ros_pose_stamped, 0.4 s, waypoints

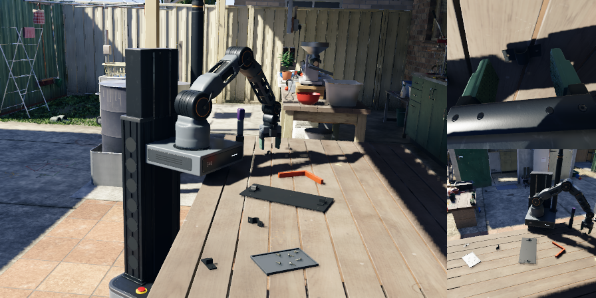R 139 496 40, 1 1 -100, 62 78 1, 70. Base. Camera 1176 -1409 571, -55 80 -25, 82 57 3
pose: {position: {x: 0.1392, y: 0.4963, z: 0.0400}, orientation: {x: 0.330, y: 0.944, z: 0.006, w: 0.002}}
gripper: {position: 0.0698}
base: {forward: 0.0000, left: 0.0000, turn_left: 0.000}

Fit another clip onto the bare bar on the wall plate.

pose: {position: {x: 0.1400, y: 0.4962, z: 0.0116}, orientation: {x: 0.335, y: 0.942, z: 0.007, w: -0.003}}
gripper: {position: 0.0618}
base: {forward: 0.0001, left: 0.0000, turn_left: 0.000}
